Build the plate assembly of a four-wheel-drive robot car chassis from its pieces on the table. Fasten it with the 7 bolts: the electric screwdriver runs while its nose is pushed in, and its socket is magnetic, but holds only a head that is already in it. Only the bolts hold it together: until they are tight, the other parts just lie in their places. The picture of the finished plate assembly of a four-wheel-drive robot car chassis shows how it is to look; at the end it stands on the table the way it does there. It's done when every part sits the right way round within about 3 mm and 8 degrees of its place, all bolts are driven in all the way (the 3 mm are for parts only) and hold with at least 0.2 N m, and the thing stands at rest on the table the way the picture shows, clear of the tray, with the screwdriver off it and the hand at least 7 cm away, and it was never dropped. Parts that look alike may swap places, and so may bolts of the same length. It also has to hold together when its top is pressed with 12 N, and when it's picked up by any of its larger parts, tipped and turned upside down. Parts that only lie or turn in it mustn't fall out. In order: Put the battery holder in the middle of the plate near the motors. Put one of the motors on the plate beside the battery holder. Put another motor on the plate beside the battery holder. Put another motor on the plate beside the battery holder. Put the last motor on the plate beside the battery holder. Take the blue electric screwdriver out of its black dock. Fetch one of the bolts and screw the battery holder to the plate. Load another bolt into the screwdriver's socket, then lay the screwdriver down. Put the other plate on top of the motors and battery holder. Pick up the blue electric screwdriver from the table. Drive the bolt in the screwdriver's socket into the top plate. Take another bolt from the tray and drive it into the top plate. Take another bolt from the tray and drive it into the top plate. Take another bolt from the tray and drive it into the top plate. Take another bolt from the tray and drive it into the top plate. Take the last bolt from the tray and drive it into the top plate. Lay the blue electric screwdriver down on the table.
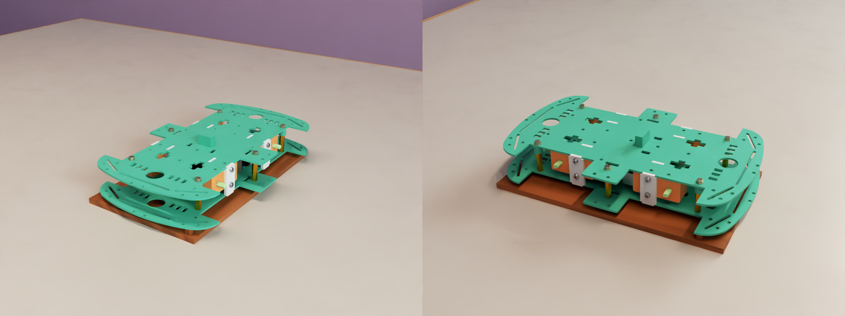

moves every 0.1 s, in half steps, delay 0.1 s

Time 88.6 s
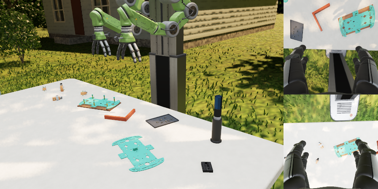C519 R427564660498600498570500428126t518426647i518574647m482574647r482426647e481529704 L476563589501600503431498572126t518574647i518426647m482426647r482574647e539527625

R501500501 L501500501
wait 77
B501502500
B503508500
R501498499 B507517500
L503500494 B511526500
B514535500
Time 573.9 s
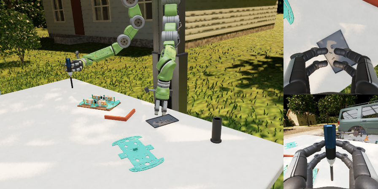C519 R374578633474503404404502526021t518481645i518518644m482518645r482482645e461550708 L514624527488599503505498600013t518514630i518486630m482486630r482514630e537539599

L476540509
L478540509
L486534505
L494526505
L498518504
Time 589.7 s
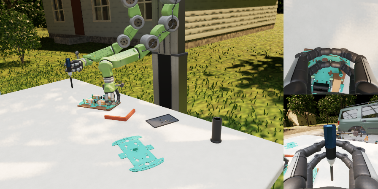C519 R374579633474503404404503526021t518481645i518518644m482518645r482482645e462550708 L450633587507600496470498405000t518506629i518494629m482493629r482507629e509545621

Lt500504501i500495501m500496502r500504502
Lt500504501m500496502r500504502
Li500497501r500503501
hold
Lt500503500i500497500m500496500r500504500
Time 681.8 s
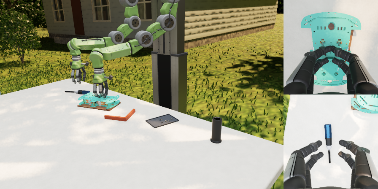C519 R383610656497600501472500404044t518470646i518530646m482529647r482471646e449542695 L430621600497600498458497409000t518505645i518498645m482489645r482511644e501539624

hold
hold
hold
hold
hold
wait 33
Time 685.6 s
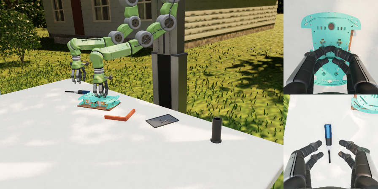C519 R383610656497600501472500404044t518470646i518530646m482529647r482471646e449542695 L430621600497600498458497409000t518505645i518498645m482489645r482511644e501539624

hold
hold
hold
hold
hold
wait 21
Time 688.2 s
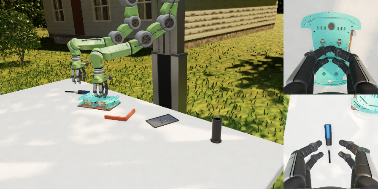C519 R383610656497600501472500404044t518470646i518530646m482529647r482471646e449542695 L430621600497600498458497409000t518505645i518498645m482489645r482511644e501539624

hold
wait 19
Lt500487493
Lt500492496i500512493m500513495r500488495
Lt500503500i500497499m500503500r500497500
Lt500510501i500488502m500496502r500504502
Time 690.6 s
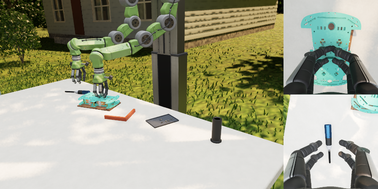C519 R383610656497600501472500404044t518470646i518530646m482529647r482471646e449542695 L430621600497600498458497409000t518505645i518497645m482489645r482511644e501539624

Lt500510501i500487502m500495502r500505502
Lr500505502
Lm500496502r500503501
Lm500495501
Lt500503500i500497500m500493501r500504500
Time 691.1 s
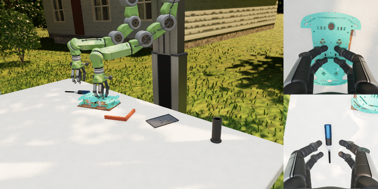C519 R383610656497600501472500404044t518470646i518530646m482529647r482471646e449542695 L430621600497600498458497409015t518516646i518484647m482486646r482516647e501539624

Lt500505500i500495500m500489501r500507500
Lm500489501r500507500
Lm500491501r500506500
L504500502t500503500i500497500m500491501r500506500
Li500497500
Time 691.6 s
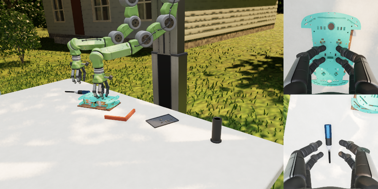C519 R383610656497600501472500404044t518470646i518530646m482529647r482471646e449542695 L430621600497600498458497409025t518521646i518480647m482477646r482523646e501539624

L504496502t500502500m500494501r500502500
L503490500r500498500
L503482500t500502500i500498500r500498500
L500472500m500503500r500499500
L501468501m500504499
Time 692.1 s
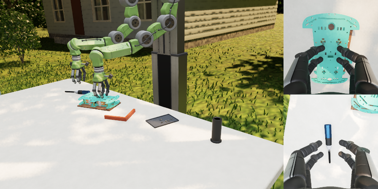C519 R383610656497600501472500404044t518470646i518530646m482529647r482471646e449542695 L430619600497600498458497409032t518524646i518476647m482470647r482524646e501539624

L500468500i500499500
L503478500
Lm500501500
L503494500
hold
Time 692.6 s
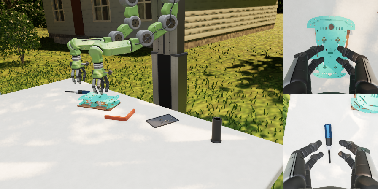C519 R383610656497600501472500404044t518470646i518530646m482529647r482471646e449542695 L430614600497600498458497409034t518525646i518475647m482474646r482524646e502537624

hold
hold
hold
hold
hold
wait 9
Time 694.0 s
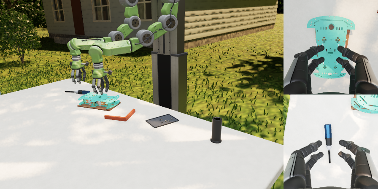C519 R383610656497600501472500404044t518470646i518530646m482529647r482471646e449542695 L430613600498600498458497409034t518525646i518475647m482475647r482524646e502537624

hold
hold
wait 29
L503506500
L503514500
L504522499501502501500
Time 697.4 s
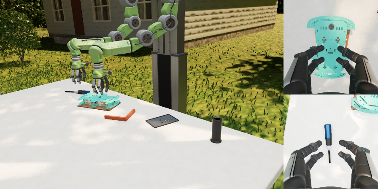C519 R383610656497600501472500404044t518470646i518530646m482529647r482471646e449542695 L430614600498600498458497409034t518525646i518475647m482475647r482524646e502537624

L506526497
L507528499
L504522499
L503514500
L501508501501500501500
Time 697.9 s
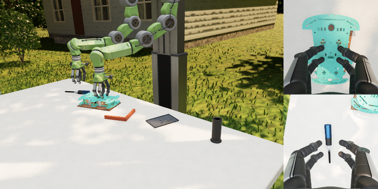C519 R383610656497600501472500404044t518470646i518530646m482529647r482471646e449542695 L431620599497600499457498410034t518525646i518475647m482475647r482524646e502539624

hold
L503502500
Lr500501500
Lt500496500i500505500m500504500r500496500
Lt500495500
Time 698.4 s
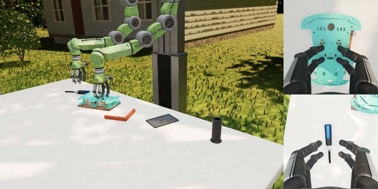C519 R383610656497600501472500404044t518470646i518530646m482529647r482471646e449542695 L431621599497600499457498410034t518525646i518475647m482475646r482524646e501539624

Lm500505500r500496500
Lt500497499i500505498m500505499r500496499
Lt500493498i500511496m500511497r500489497
Lt500488496i500518494m500517494r500482494
Lt500486495i500520492m500520492r500480492
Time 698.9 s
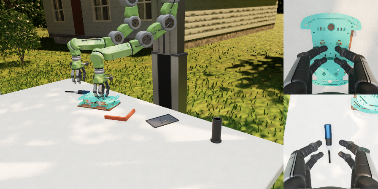C519 R383610656497600501472500404044t518470646i518530646m482529647r482471646e449542695 L431622600497600500457498410013t518516645i518486644m482484645r482515645e501539623

Li500514494
Li500507497
hold
hold
Lr500483493
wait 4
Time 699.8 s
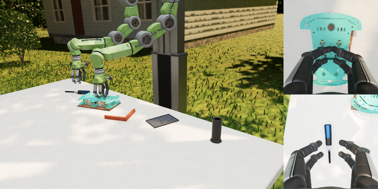C519 R383610656497600501472500404044t518470646i518530646m482529647r482471646e449542695 L431622600497600499457498410000t518508643i518496641m482486644r482514644e501539624

hold
hold
hold
hold
hold
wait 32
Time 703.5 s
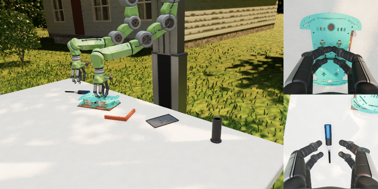C519 R383610656497600501472500404044t518470646i518530646m482529647r482471646e449542695 L431622600497600499457498410000t518508643i518496641m482486644r482514644e501539624

hold
hold
hold
hold
hold
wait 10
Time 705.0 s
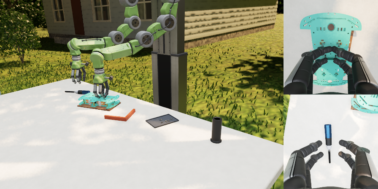C519 R383610656497600501472500404044t518470646i518530646m482529647r482471646e449542695 L431622600497600499457498410000t518508643i518496641m482486644r482514644e501539624

hold
hold
hold
hold
hold
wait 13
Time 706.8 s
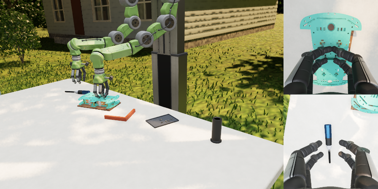C519 R383610656497600501472500404044t518470646i518530646m482529647r482471646e449542695 L431622600497600499457498410000t518508643i518496641m482486644r482514644e501539624

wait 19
L503496500
L503492500
L501490501
L501490501
L504490502
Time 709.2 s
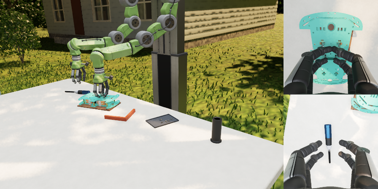C519 R383610656497600501472500404044t518470646i518530646m482529647r482471646e449542695 L431621600497600499457498410000t518508643i518496641m482486644r482514644e502539624

hold
L503496500
hold
hold
hold
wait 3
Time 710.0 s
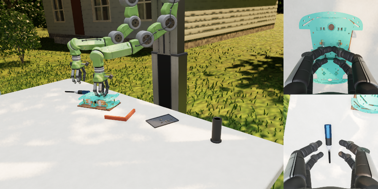C519 R383610656497600501472500404044t518470646i518530646m482529647r482471646e449542695 L431620600497600499457498410000t518508643i518496641m482486644r482514644e502539624

hold
hold
hold
hold
hold
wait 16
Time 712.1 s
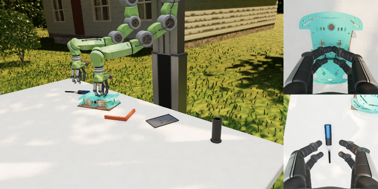C519 R383610656497600501472500404044t518470646i518530646m482529647r482471646e449542695 L431620600497600499457498410000t518508643i518496641m482486644r482514644e502539624

hold
hold
hold
hold
hold
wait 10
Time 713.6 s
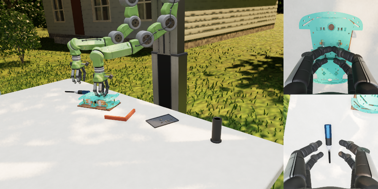C519 R383610656497600501472500404044t518470646i518530646m482529647r482471646e449542695 L431620600497600499457498410000t518508643i518496641m482486644r482514644e502539624

hold
hold
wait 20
L503500500
L503500500500500503500
L503502500
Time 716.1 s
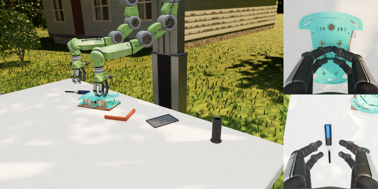C519 R383610656497600501472500404044t518470646i518530646m482529647r482471646e449542695 L431620600497600499457498410000t518508643i518496641m482486644r482514644e502539624

L503502500500500506500
hold
L506500500
L503498500
hold
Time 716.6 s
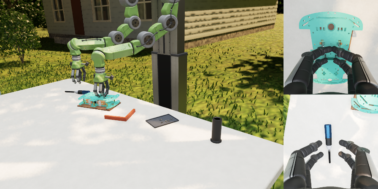C519 R383610656497600501472500404044t518470646i518530646m482529647r482471646e449542695 L431621600494600499457497410000t518508643i518496641m482486644r482514644e504540624

hold
hold
hold
hold
hold
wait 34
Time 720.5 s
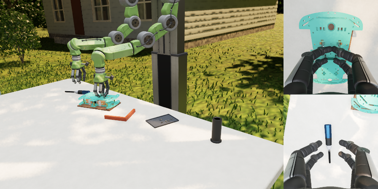C519 R383610656497600501472500404044t518470646i518530646m482529647r482471646e449542695 L431621600494600499457497410000t518508643i518496641m482486644r482514644e504540624

hold
hold
hold
hold
hold
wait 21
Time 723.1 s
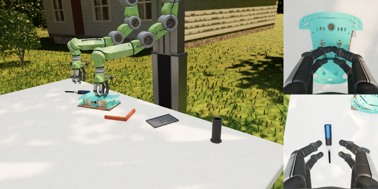C519 R383610656497600501472500404044t518470646i518530646m482529647r482471646e449542695 L431621600494600499457497410000t518508643i518496641m482486644r482514644e504540624

hold
hold
hold
L500500500
L499502499
L499502499
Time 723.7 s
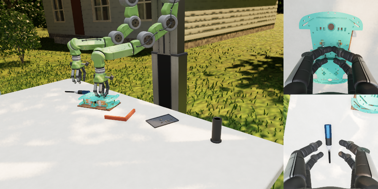C519 R383610656497600501472500404044t518470646i518530646m482529647r482471646e449542695 L431621600494600499457497410000t518508643i518496641m482486644r482514644e504540624

L501502499
L504502502
hold
L504498504
L504498504
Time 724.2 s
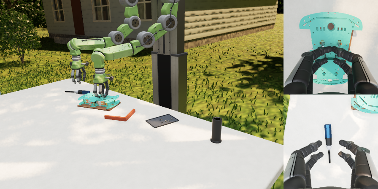C519 R383610656497600501472500404044t518470646i518530646m482529647r482471646e449542695 L430622600494600499457497410000t518508643i518496641m482486644r482514644e503540624

L501498499
hold
hold
hold
hold
hold
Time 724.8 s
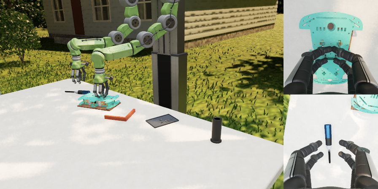C519 R383610656497600501472500404044t518470646i518530646m482529647r482471646e449542695 L430621599494600499457497410000t518508643i518496641m482486644r482514645e503540624

L504498502
L506498503
L506498503
L504498502500500503500
L501498499
L503498497
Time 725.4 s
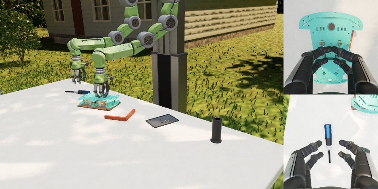C519 R383610656497600501472500404044t518470646i518530646m482529647r482471646e449542695 L431622600493600499457496410000t518508643i518496641m482486644r482514645e504540624

hold
L504498499
hold
L501498501
L500500503
L500500503
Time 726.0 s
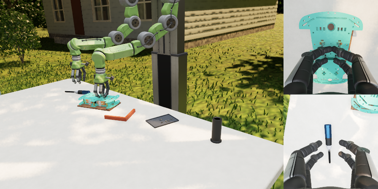C519 R383610656497600501472500404044t518470646i518530646m482529647r482471646e449542695 L431621600493600499457496410000t518508643i518496641m482486644r482514645e504540624

hold
hold
hold
L504500499
L506500497
L506500497
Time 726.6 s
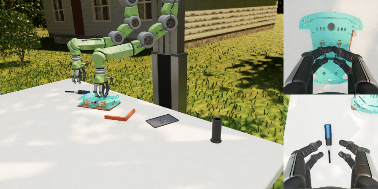C519 R383610656497600501472500404044t518470646i518530646m482529647r482471646e449542695 L431622600493600499457496410000t518508643i518496641m482486644r482514645e504540624

L506498500
hold
L503498503
L500500503
hold
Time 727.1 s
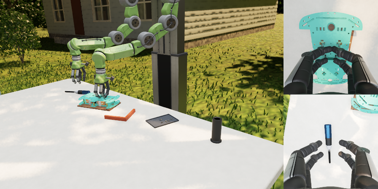C519 R383610656497600501472500404044t518470646i518530646m482529647r482471646e449542695 L431622600493600499457496410000t518508643i518496641m482486644r482514645e505541624

L500498500
L500498500
L500500500
hold
L503500500
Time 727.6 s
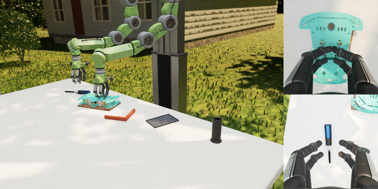C519 R383610656497600501472500404044t518470646i518530646m482529647r482471646e449542695 L431622600493600499457496410000t518508643i518496641m482485644r482514644e504540624

L506500500
hold
L506500500
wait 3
L501502501
hold
hold
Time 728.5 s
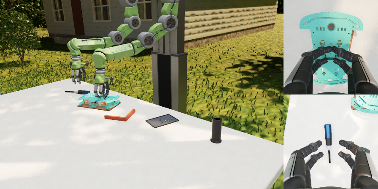C519 R383610656497600501472500404044t518470646i518530646m482529647r482471646e449542695 L431622600493600499457496410000t518508643i518496641m482485644r482514644e504541624

hold
hold
hold
hold
hold
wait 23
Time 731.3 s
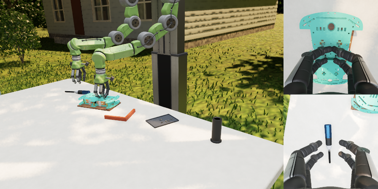C519 R383610656497600501472500404044t518470646i518530646m482529647r482471646e449542695 L431622600493600499457496410000t518508643i518496641m482485644r482514644e504541624

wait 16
L503500500
L503498500
L503496500
L503492500
L501492499
L501492499
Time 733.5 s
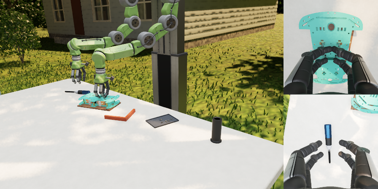C519 R383610656497600501472500404044t518470646i518530646m482529647r482471646e449542695 L431621600493600499457496410000t518508643i518496641m482486644r482514645e504541624

hold
L501496501
hold
hold
hold
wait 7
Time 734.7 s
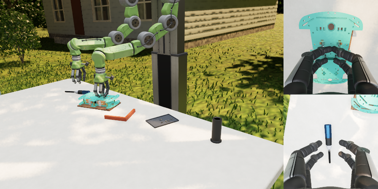C519 R383610656497600501472500404044t518470646i518530646m482529647r482471646e449542695 L431621600493600499457496410000t518508643i518496641m482486644r482514645e504540624

hold
hold
hold
hold
hold
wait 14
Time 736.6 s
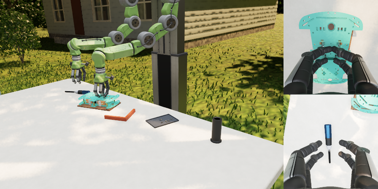C519 R383610656497600501472500404044t518470646i518530646m482529647r482471646e449542695 L431621600493600499457496410000t518508643i518496641m482486644r482514645e504540624

hold
hold
hold
hold
hold
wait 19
